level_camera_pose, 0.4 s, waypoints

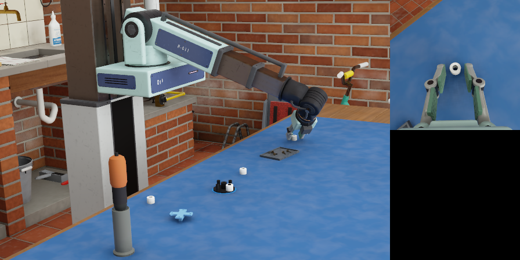R 324 595 2183, -15 67 73, 98 1 20, 34. Base. Camera 1379, -1 25 97, 100 4 0
R581649796485567573598501520034 B500500500

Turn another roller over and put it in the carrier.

R581650797485567572598501519009
